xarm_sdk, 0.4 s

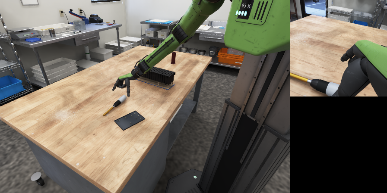R 307 -585 82, 41 22 -89, 61 -79 9, 71, tips 15 -12 123, 15 105 124, 6 43 74, -10 41 67. Base. Camera 516 279 606, -34 -77 -54, -92 40 0
arm.set_servo_cartesian([307.3, -584.5, 82.1, 174.4, -27.0, 40.5])
arm.set_gripper_position(627)
arm.move_thumb(14.7, -11.8, 123.1)
arm.move_index(15.0, 104.8, 124.0)
arm.move_middle(6.0, 43.4, 74.2)
arm.move_ring(-9.8, 40.7, 66.6)
base.move(0.0, 0.0, 0.0)

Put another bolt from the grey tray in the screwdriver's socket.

arm.set_servo_cartesian([305.9, -584.2, 95.8, 174.7, -26.9, 40.5])
arm.move_thumb(14.7, -11.8, 123.3)
arm.move_index(14.9, 105.2, 123.8)
arm.move_middle(6.3, 43.1, 74.5)
arm.move_ring(-9.8, 40.6, 66.5)
